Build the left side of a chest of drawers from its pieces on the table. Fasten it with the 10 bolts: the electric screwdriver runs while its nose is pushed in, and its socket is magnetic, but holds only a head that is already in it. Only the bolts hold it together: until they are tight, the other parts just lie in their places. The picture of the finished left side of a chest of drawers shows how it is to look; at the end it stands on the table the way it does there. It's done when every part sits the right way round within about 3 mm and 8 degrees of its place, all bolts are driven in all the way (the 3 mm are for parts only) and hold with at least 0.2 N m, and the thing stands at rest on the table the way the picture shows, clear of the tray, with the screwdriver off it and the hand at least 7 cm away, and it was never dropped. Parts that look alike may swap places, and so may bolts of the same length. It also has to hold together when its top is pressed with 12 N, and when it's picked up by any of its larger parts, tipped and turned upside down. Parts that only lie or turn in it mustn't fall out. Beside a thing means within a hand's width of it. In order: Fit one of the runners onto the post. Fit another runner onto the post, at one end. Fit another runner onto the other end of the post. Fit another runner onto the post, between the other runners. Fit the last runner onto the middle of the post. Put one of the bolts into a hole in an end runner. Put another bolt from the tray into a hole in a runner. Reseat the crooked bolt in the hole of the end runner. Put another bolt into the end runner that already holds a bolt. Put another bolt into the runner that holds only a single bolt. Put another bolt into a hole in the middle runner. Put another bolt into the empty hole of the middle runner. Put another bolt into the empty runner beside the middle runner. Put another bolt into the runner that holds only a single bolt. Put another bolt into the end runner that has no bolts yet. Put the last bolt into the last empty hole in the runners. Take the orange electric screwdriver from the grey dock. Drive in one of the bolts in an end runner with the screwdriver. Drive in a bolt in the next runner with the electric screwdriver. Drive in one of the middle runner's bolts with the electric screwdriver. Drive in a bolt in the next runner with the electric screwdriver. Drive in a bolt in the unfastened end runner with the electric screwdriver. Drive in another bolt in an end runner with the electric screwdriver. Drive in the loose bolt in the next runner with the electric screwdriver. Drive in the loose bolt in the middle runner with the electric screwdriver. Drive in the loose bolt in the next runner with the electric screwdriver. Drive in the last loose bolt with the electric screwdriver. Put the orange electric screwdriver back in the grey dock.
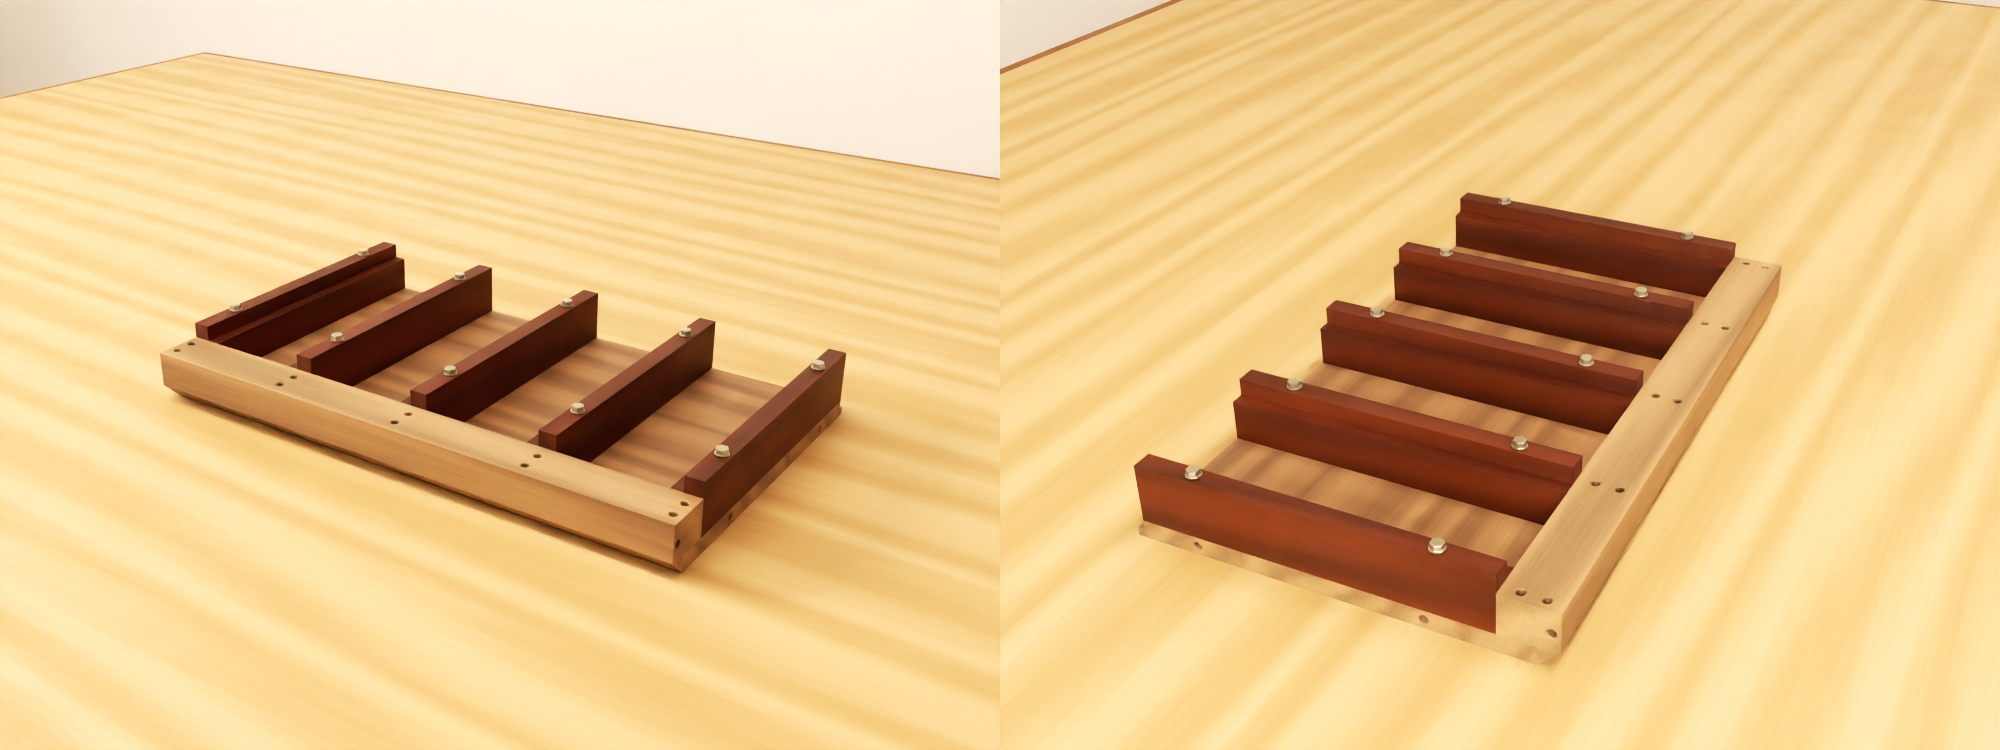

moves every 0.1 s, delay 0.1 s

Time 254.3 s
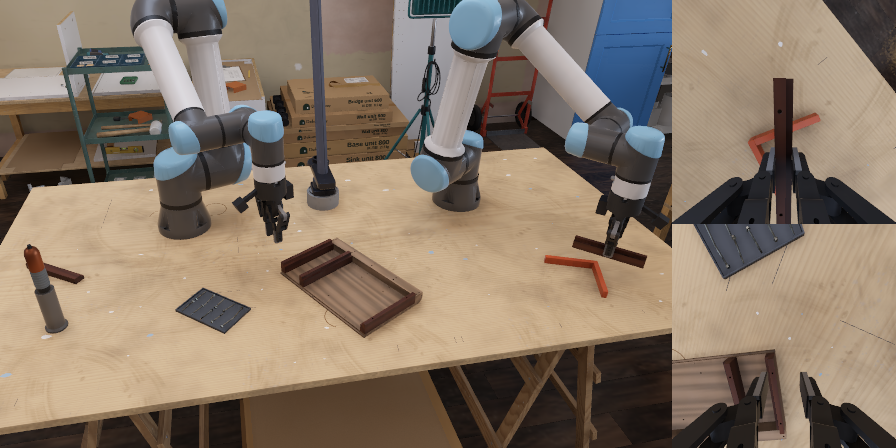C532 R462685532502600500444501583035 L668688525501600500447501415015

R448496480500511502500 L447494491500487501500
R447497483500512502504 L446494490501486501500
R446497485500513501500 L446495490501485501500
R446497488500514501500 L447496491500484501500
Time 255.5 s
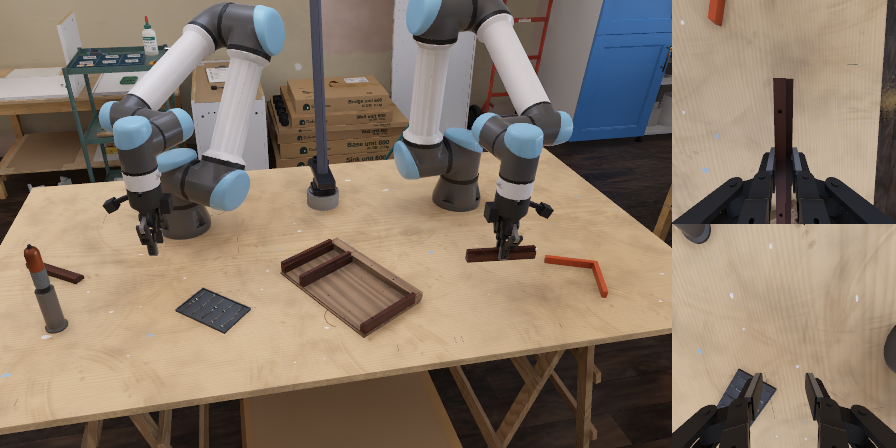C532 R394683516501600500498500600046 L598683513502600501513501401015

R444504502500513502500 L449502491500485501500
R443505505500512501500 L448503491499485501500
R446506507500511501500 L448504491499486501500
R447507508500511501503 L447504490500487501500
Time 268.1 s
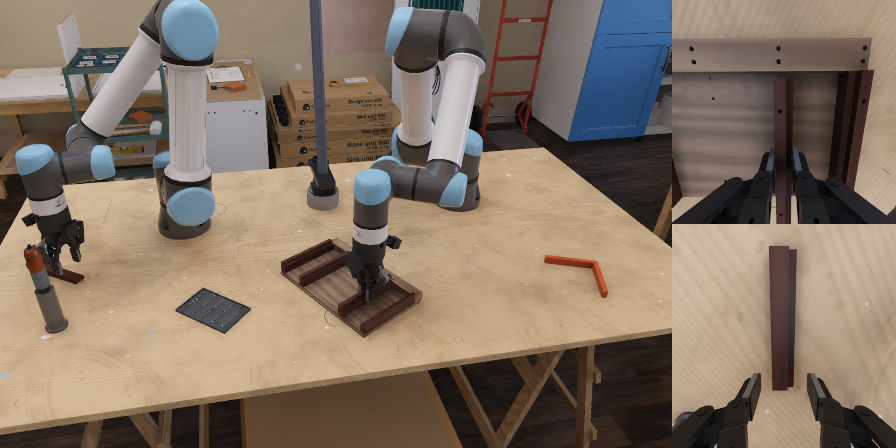C532 R337703522500600500538500593050 L522704500500600500566500425015

L503504503
L503504503
L502503502
L501503500
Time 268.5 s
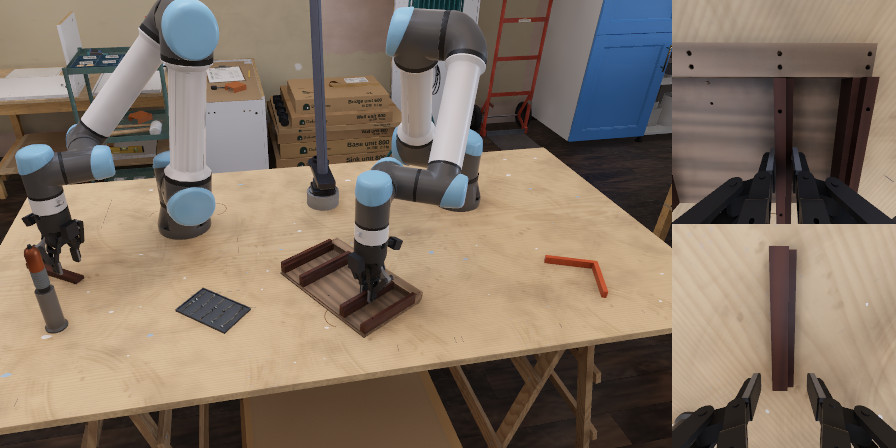C532 R337703522500600500538500593050 L523706501500600500567500426015

L500503500
L500504500
hold
L500502500
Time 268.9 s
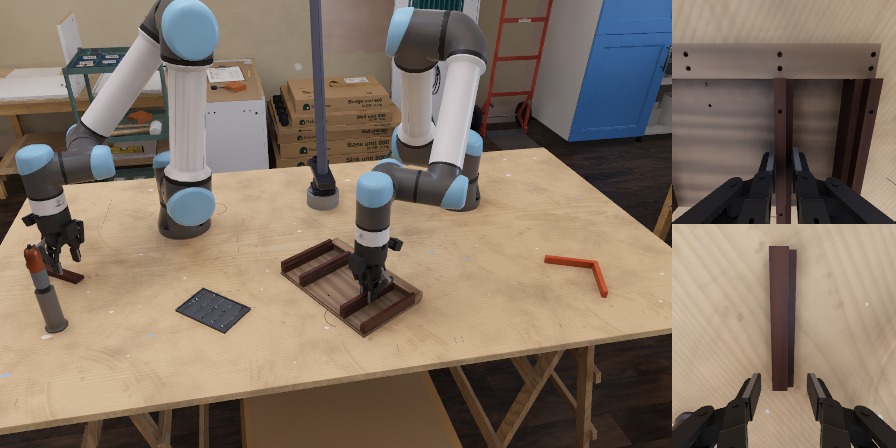C532 R337703522500600500538500593050 L523707501500600500567500426015

L500502500500500500500
hold
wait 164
R500502500500500500495
R499509500
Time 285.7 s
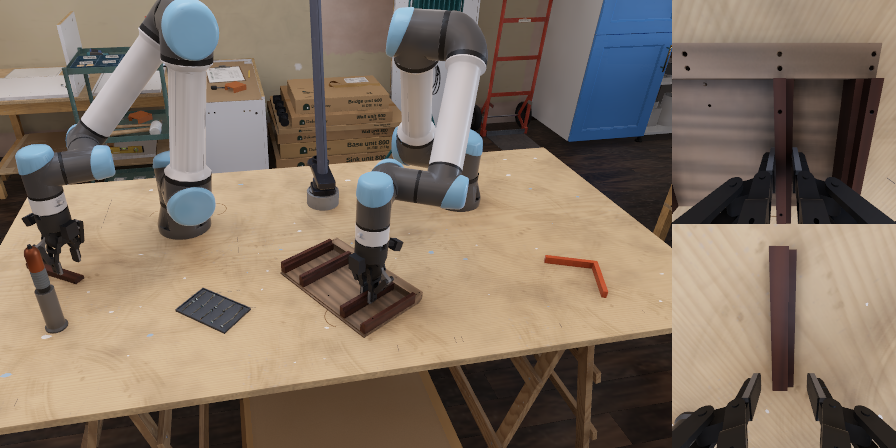C532 R337703522500600500538500593050 L523707501500600499567500426015

R498515499
R499515499
R499512500
R499509501
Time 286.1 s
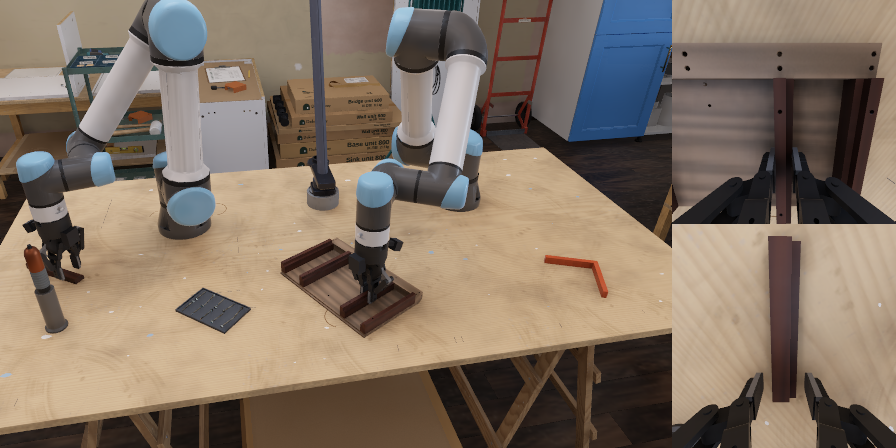C532 R336708521501600500538499593045 L523707501499600499567500426015

R500506501
R500502500500500501503
R500501500500500500503
R500500500500500500503
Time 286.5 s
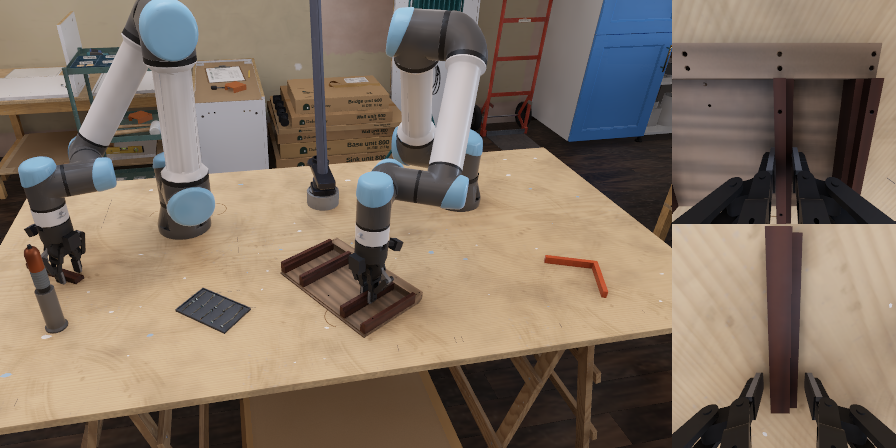C532 R336710522500600500538500593045 L523707501500600499567500426015

R500500500500500500460
R500500500500500500460
R500500500500500500490
R500501500500500500490
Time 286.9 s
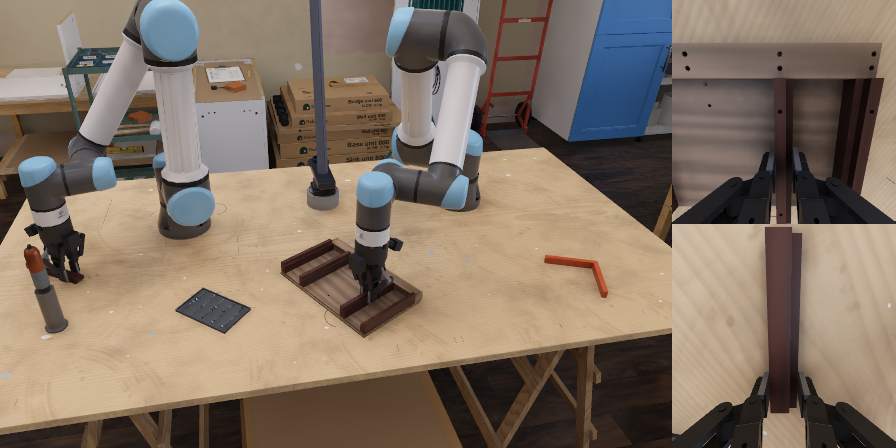C532 R336710522500600500538500593028 L523707501500600499567500426015

R500501500500500500490
hold
hold
hold
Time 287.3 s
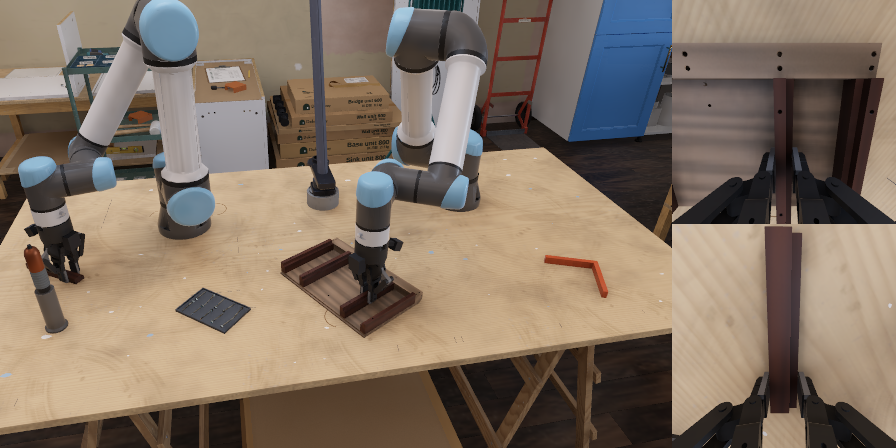C532 R336710522500600500538500593028 L523707501500600499567500426015

hold
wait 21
R500495500
R500486500
R506476500
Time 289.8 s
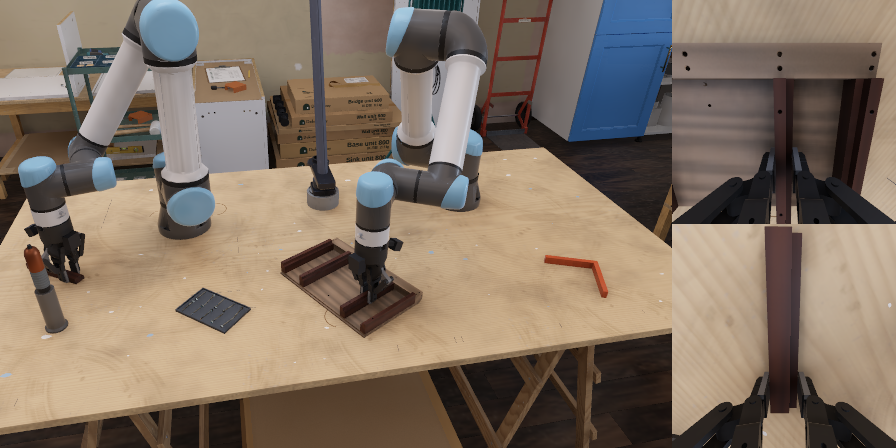C532 R336710522500600500538500593028 L523707501500600499567500426015

R518468499502500499500
R531466498504500498500
R541470498506499498500
R548476498507499497500
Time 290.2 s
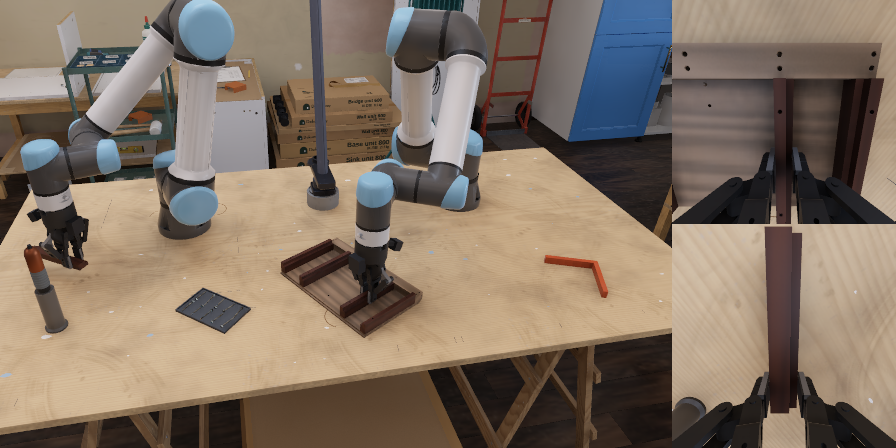C532 R343697521501600502538498593028 L523707501500600499567500426015

R551481497508500496500
R552484497508500495500
R553487498509499495500
R552489498509499495500
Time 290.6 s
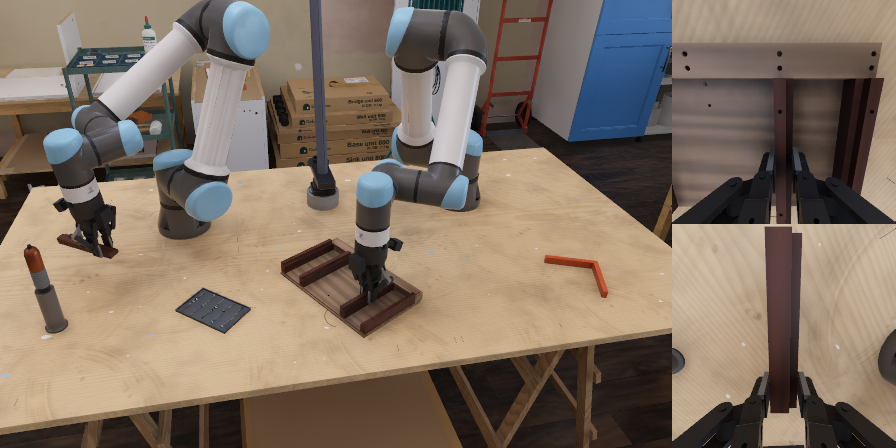C532 R365688521504599513537486592028 L523707501500600499567500426015

R553491499510499495500
R553492499510500495500
R553492498510500494500
R553493498510499494500 L500502500500500500517
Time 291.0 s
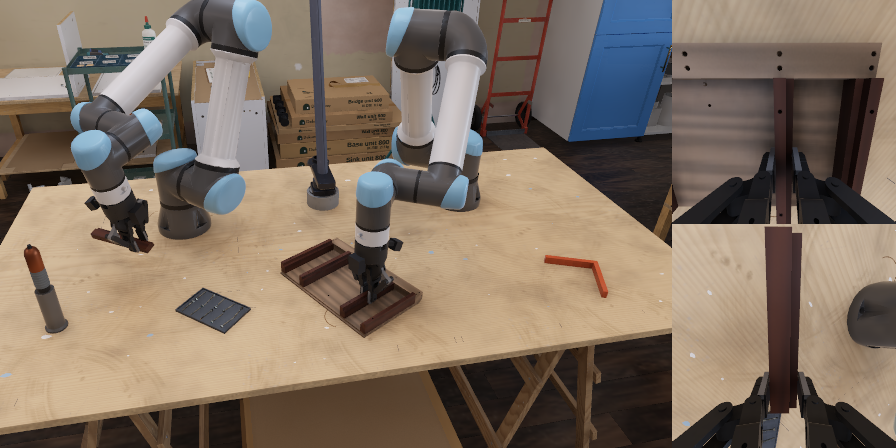C532 R387684520508596527534472590028 L523707501500600499567500426015

R554495499511499494500
R554495500511500495500 L500497500
R554495500511500495500 L500487500
R554495499511500494500 L498475502500501499500
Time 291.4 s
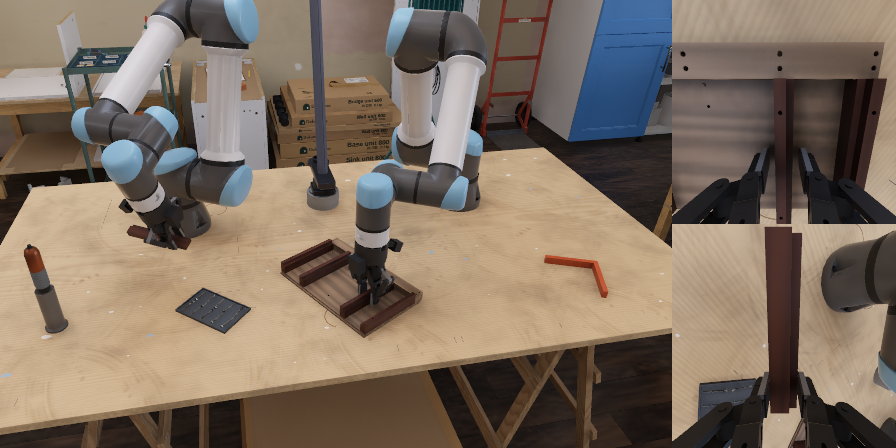C532 R410681520514590541531457585028 L523707501500600500567500426032

R555496498511500494500 L495464505499504498500
R555497497511500495500 L489458510496509497500
R555499497511500495500 L483459516492516494504
R554500498511500495500 L477464522488523493503
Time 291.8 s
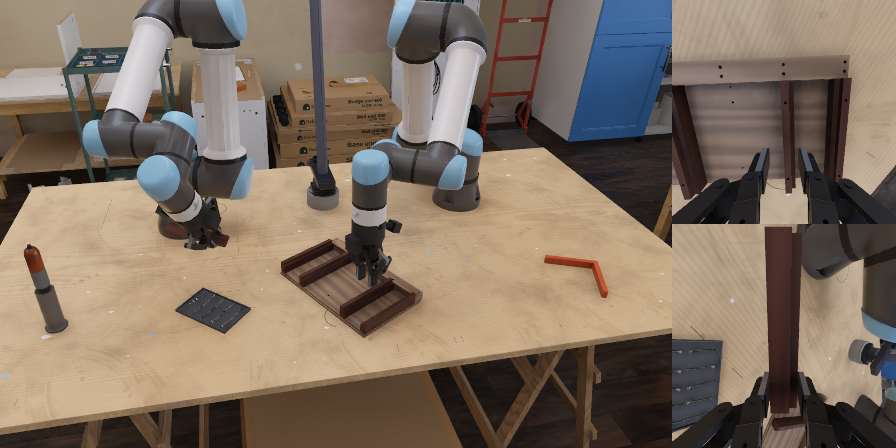C532 R433679520518582555527442577028 L521693503502600496562496421032

R556500500511500495500 L473467527486528493500
R555500500510500495500 L471472529484529493500
R554500499509500495500 L468475530482530495500
R553500498508501496500 L467477530482530498500
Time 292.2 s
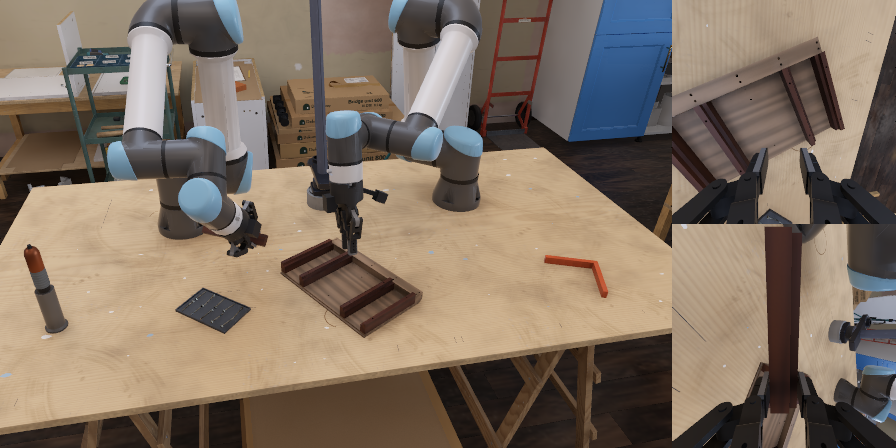C532 R457679519521571567523430568028 L509678514507596474526473407035

R553500497508501497500 L466479529483529500500
R553500497508500497500 L464483527484526501503
R551501497507500497500 L463490523487521502500
R544502498505501497500 L469500514491515502500
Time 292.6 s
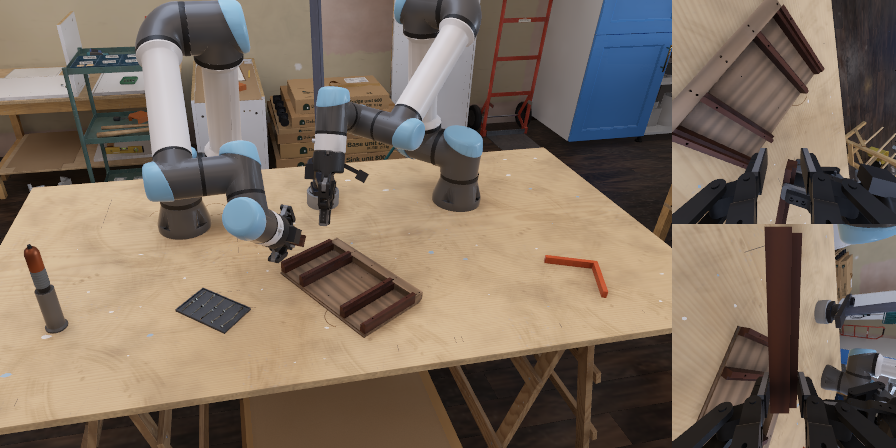C532 R479679518523562575520422559028 L494669526492587451486450414038

R533501499504501498500 L481511500496508502500
R522501499 L492513494499504501500
R510501499501501499500 L498508495
hold
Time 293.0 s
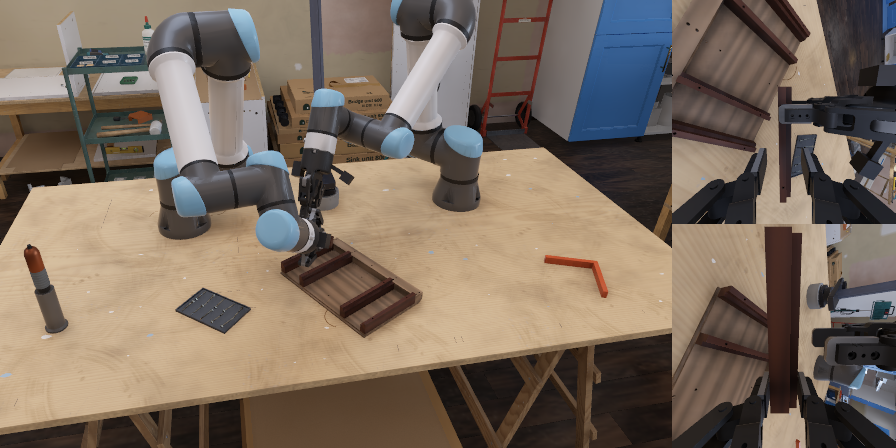C532 R494679518524558578518418555028 L485671529483582446475443422038

L500501500500500501500
hold
hold
hold
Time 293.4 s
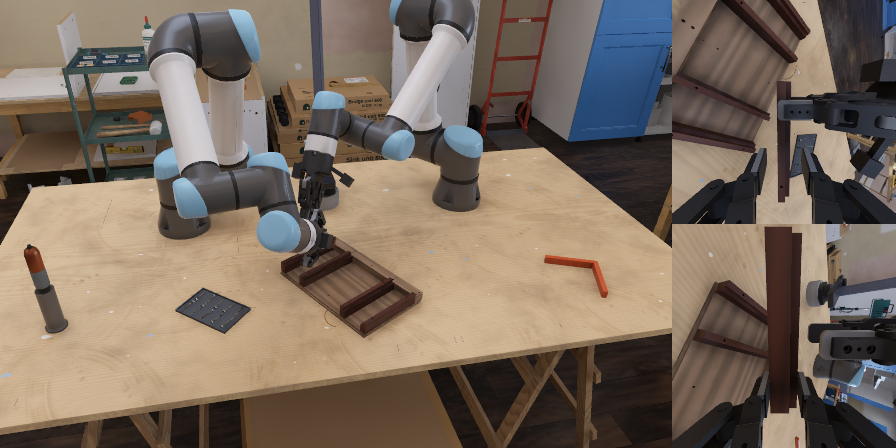C532 R495679518525557578518418554028 L485672528482582446475443422038

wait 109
L500500500500500500494
L498505497
L496511493500500500492
L495515491
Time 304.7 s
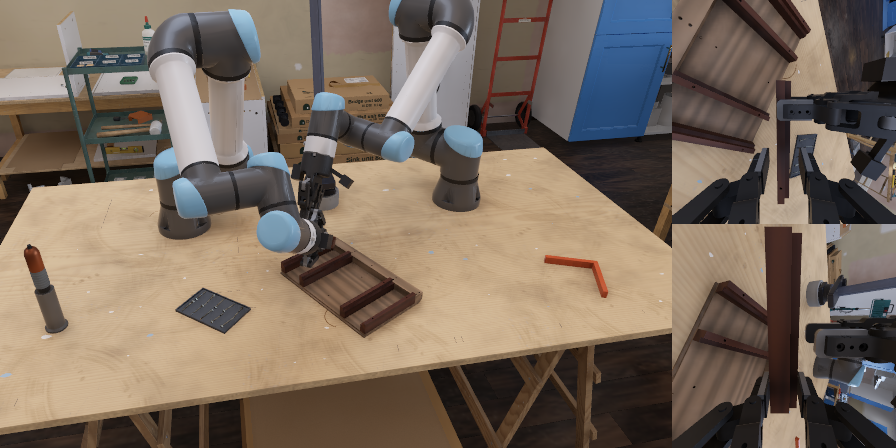C532 R495679518525557578518418554028 L484673527482582446475443422029

L496514491500501500500
L497512493
L498507495500500500500
L499502497
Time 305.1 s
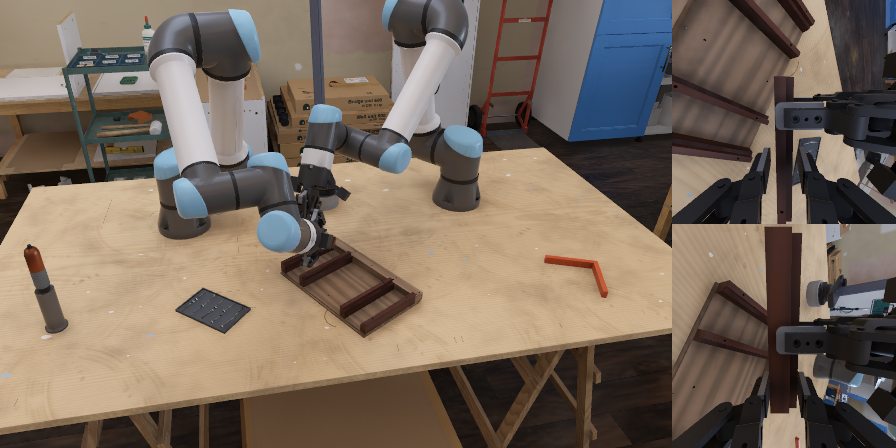C532 R495679518525557578518418554028 L483679524482582446474443422030

L500501499
hold
L500500500500500500470
L500500500
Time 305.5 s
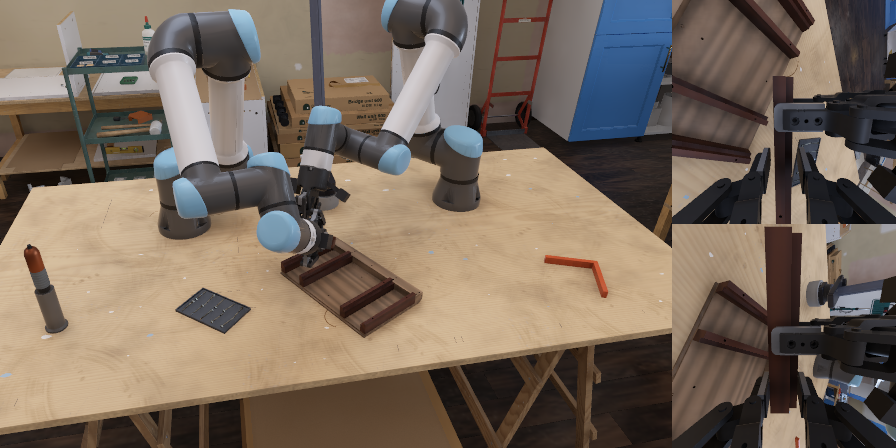C532 R495679518525557578518418554028 L483679523482582446474443422030

hold
hold
hold
hold
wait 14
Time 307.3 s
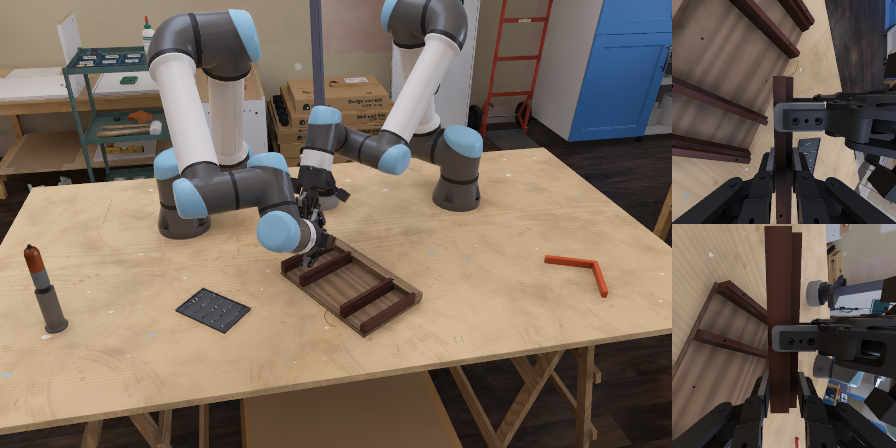C532 R495679518526557578518418554028 L483679523482582446474443422015

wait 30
R500500500500500500516
hold
hold
hold
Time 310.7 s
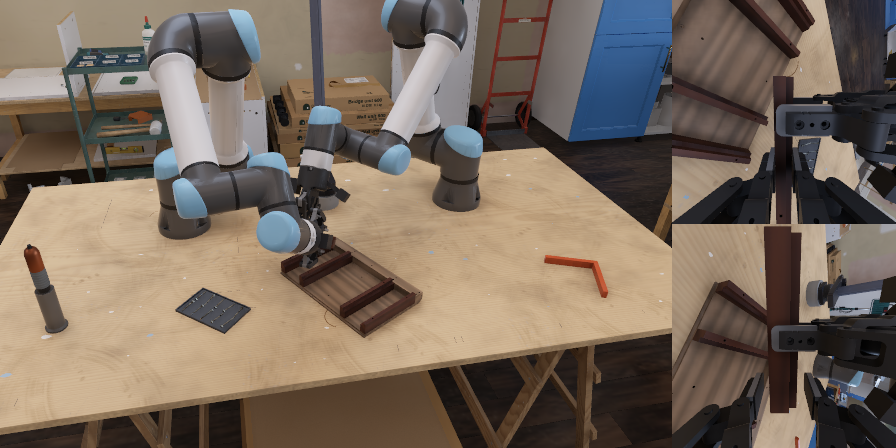C532 R495679518526557578518418554043 L483679523482582446474443422015

R500499499
R498495493
R494490485499499500500 L501500501
R486488476497497499503 L504499507
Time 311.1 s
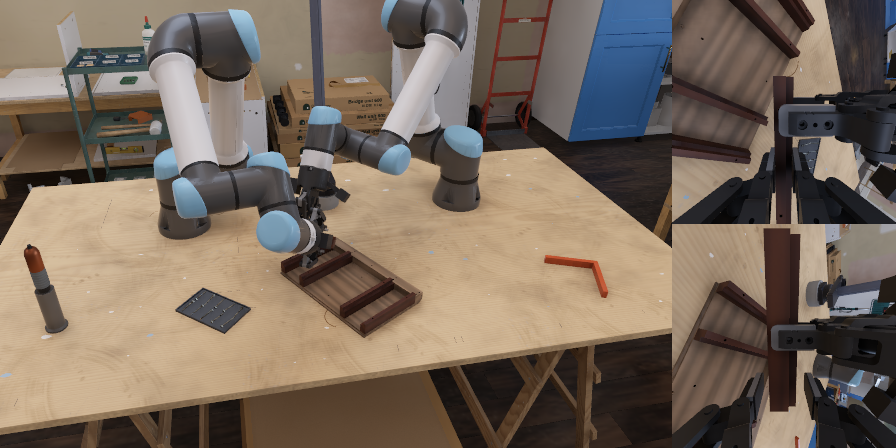C532 R494678517526557578518418554044 L483679523482582446474443422015

R478490470494494497493 L509498512501498500500
R467497467488488493500 L520502505507488499500
R460505468483482490485 L529507494514477497500
R458511472481479487500 L530509487518470497500
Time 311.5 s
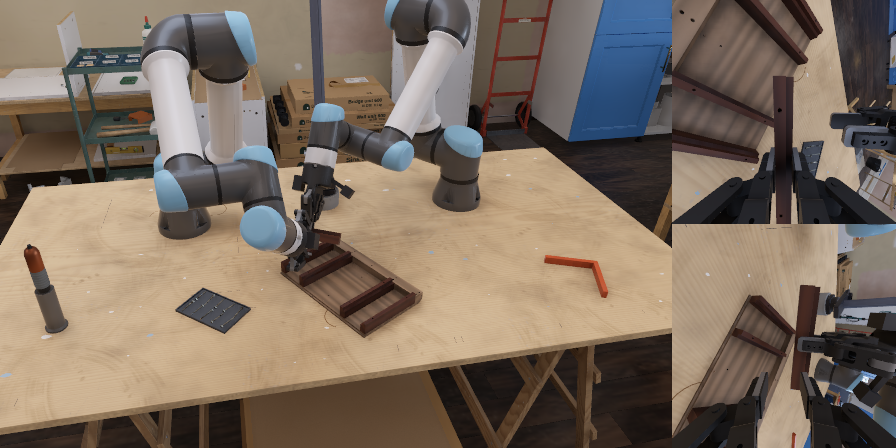C532 R485675504522564574507424564038 L487680526486584448480446418015

R457515473479476483492 L529509485520467499500
R458520475479475480500 L525510484521466502500
R459522477480475478492 L522512484520466504500
R458524479482475476500 L521519484519466507500
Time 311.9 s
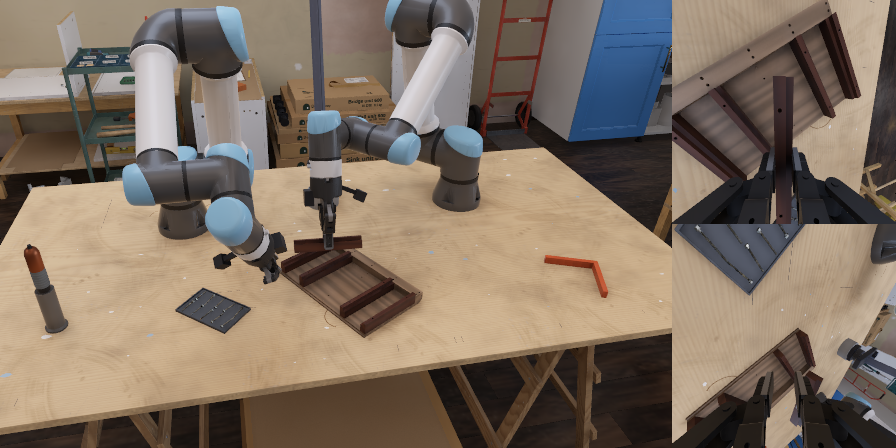C532 R467681493518578560467448579024 L500684520506596472522471407015

R459525479484475476494 L520525484517468509500
R462528481487478478500 L514530488512477507500
R465531484491481480500 L508532492506487505500
R472532488494486485500 L504528497
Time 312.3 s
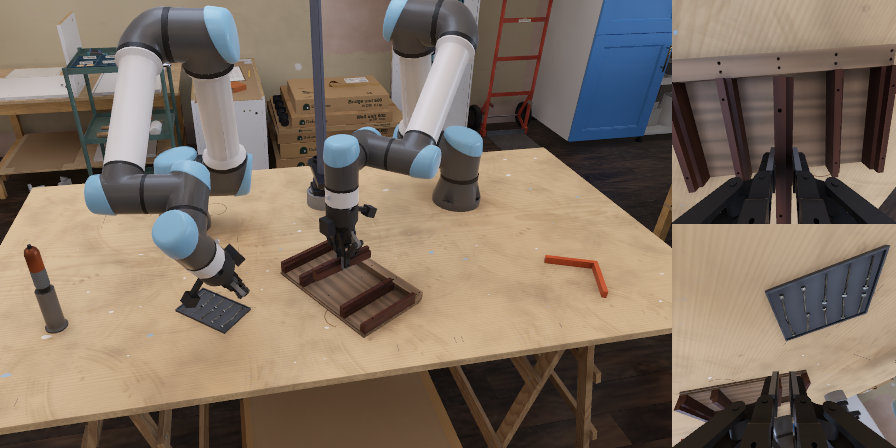C532 R450691483528582549428484567011 L508694514502600498563497422015

R482528492496491491500 L501520499500499501500
R492521496498496496500 L500512500
R498514499499499499503 L500508500
R501506501 L500503500
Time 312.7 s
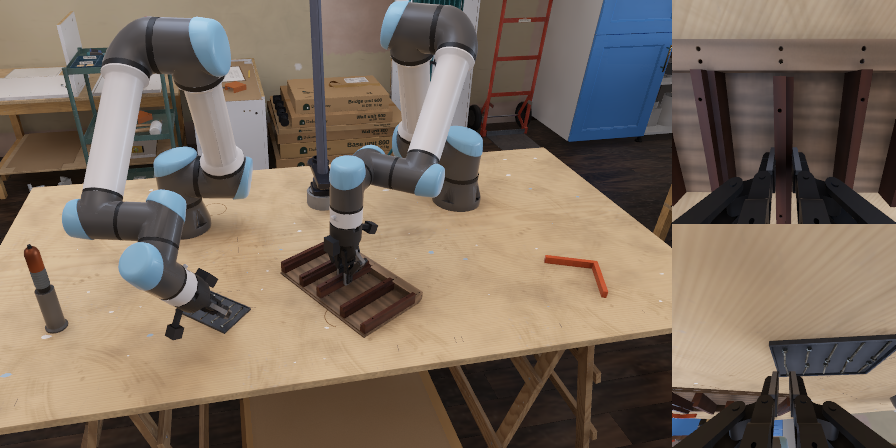C532 R441703480534580550417500556011 L509704514500600500567500426015

R500502501500500500495
L500500500
hold
hold
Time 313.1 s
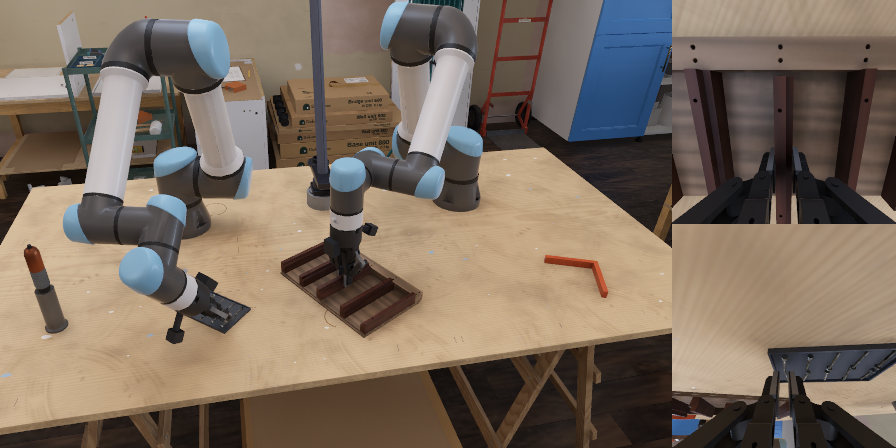C532 R441705480534580549417500556010 L509705513500600500567500426015

hold
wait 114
L502502501
L503504503
L503505503
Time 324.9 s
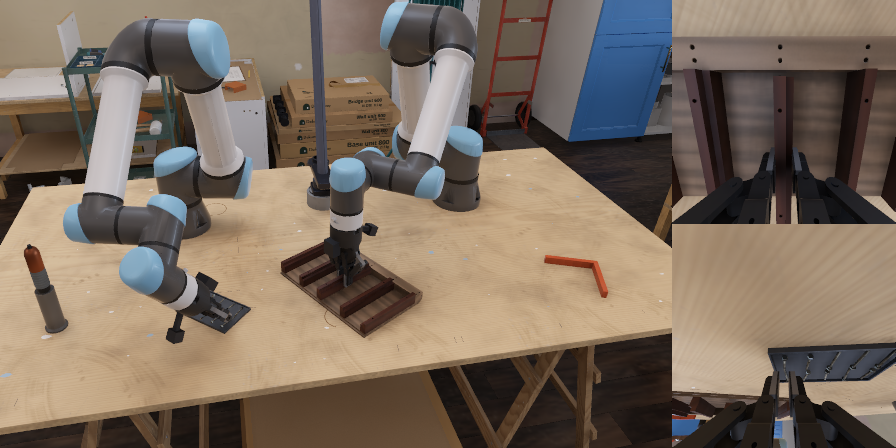C532 R441705480534580549417500556010 L509705514500600500567500426015

L502504501499500499500
L501504500
L500503501500500500500
L500503500
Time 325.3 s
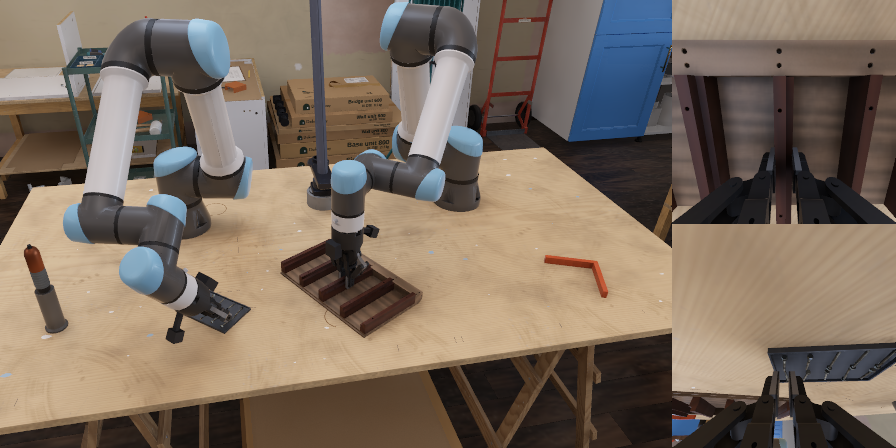C532 R441705480534580549417500556010 L510707514501600499567499426015

L500503500
hold
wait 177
R500502500
R500506501
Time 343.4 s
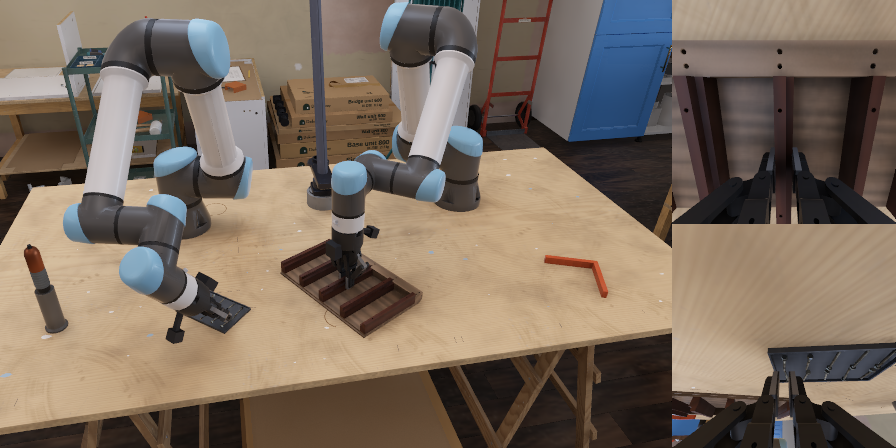C532 R441705480534580549417500556010 L510707514500600500567500426015

R500508502
R500507501
R500505500
R499503500
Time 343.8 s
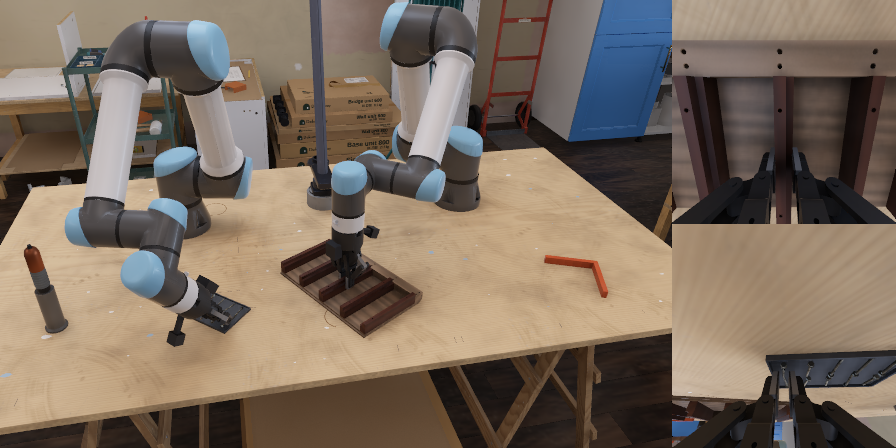C532 R441708480534580549417500556010 L510707514500600500567500426015

R499502501
R500502501
R500502501
R500501501500500500490
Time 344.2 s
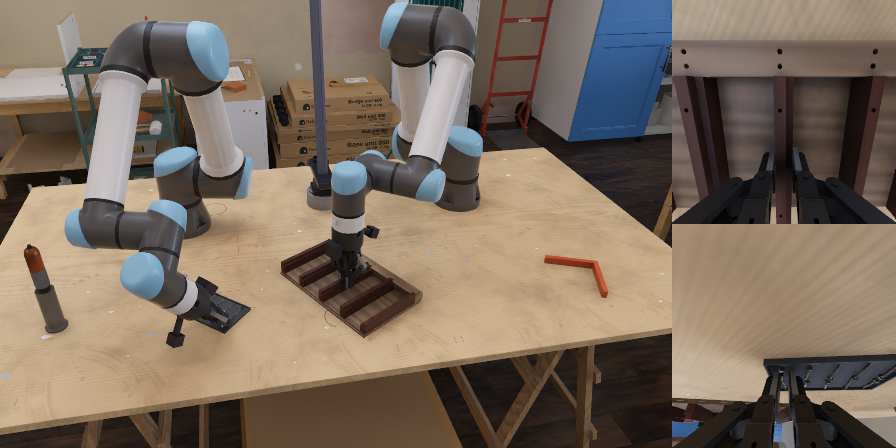C532 R440708480534580549417500556010 L510707514500600500567500426015

R500501501
hold
hold
hold
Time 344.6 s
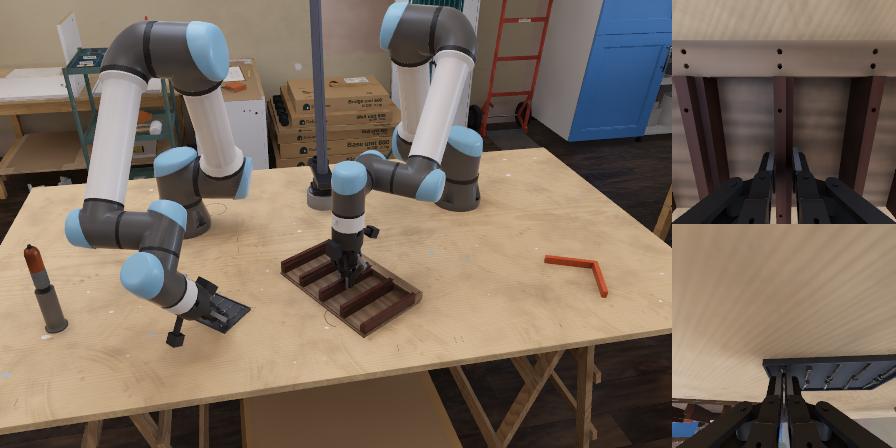C532 R440709480534580549417500556002 L510707514500600500567500426015

hold
hold
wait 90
L500502500500500500517
hold
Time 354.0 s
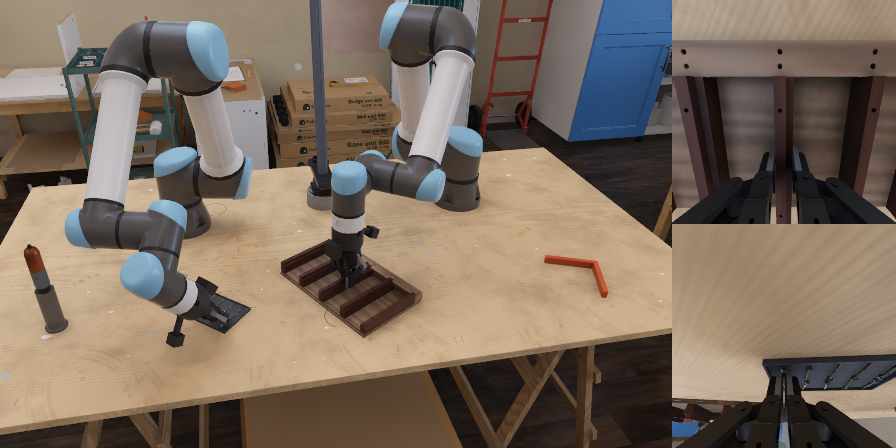C532 R440709481534580549417500556002 L510707514500600500567500426015

hold
hold
R500498500 L500497500
R501489500499500501500 L500489500
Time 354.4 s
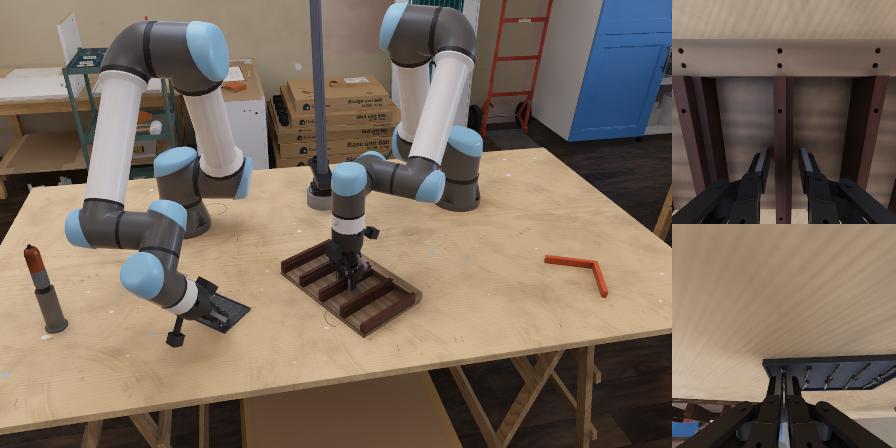C532 R440709481534580549417500556002 L510708514500600500567500426032

R507478500497499502500 L503479501500501500500
R519468501492497506500 L510469502500505500500
R531466501487496509500 L521465504500511500504
R542470500482495511500 L533468507500520500500
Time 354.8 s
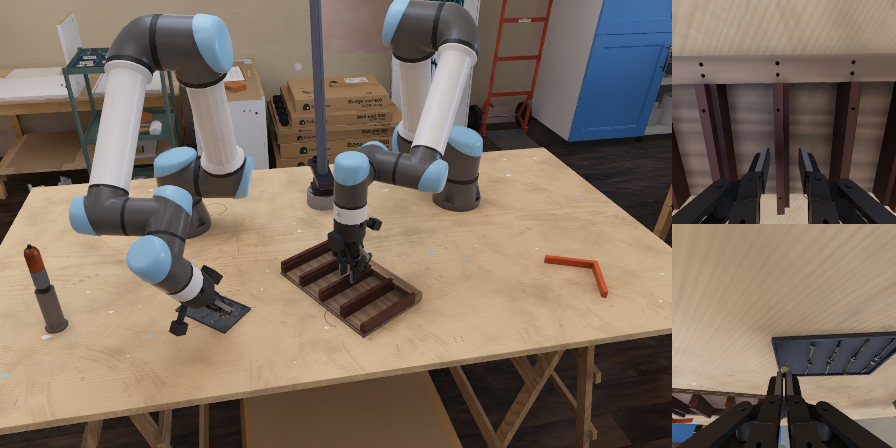C532 R444700481530584545416500555002 L512699515500600499565499424032

R548478500479494512500 L541474509500529499497
R552483500476493513500 L544478510500535499500
R553487499474492514500 L545482510501538499500
R554489500472492514500 L545484510501540499500
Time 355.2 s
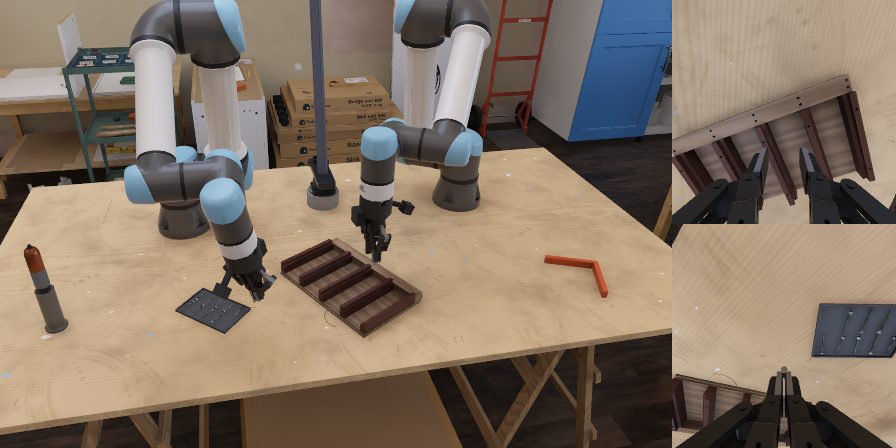C532 R464690481510597520412500547002 L528687519500600499530499405034

R553490500470492512500 L544487509500540499500
R553491500469492511500 L544488509500540499500
R553494499470492511500 L544489509500540498503
R555496500470492510500 L544489508500541498500
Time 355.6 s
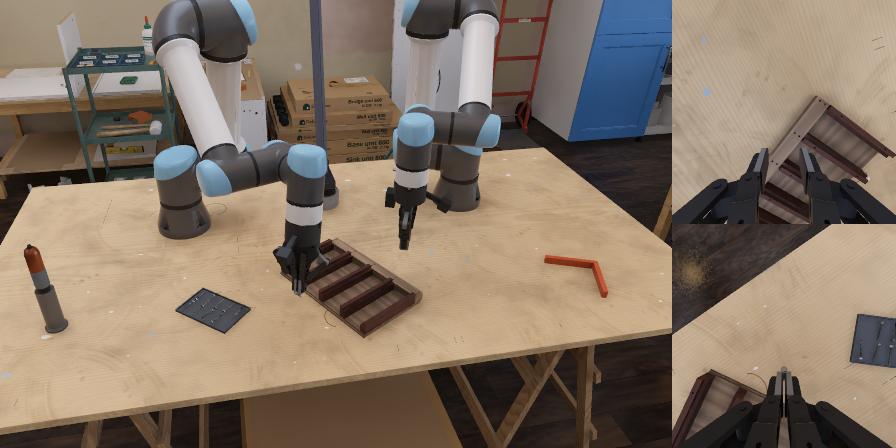C532 R487685481491597478407500536002 L547681523500600500471500404034

R557498501471493509500 L544489508500542499500
R556501500474493507500 L544490509500540499500
R552509500477494506500 L546490510500540499500
R544520500481495505500 L547490510500540499500
